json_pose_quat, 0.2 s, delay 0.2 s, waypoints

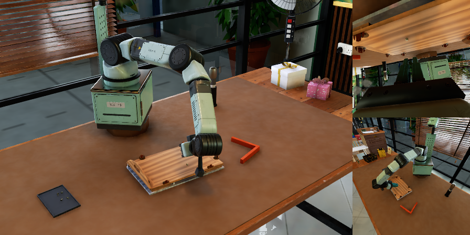R 312 -312 89, -42 73 -55, -87 -50 0, 11. Camera 485 -1601 875, -14 88 -45, 99 15 -2
{"arm": {"position": [0.312, -0.312, 0.089], "rotation": [0.239, -0.761, 0.440, 0.412], "gripper": 0.011}}

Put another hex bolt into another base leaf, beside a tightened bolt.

{"arm": {"position": [0.312, -0.312, 0.086], "rotation": [0.239, -0.762, 0.440, 0.411]}}
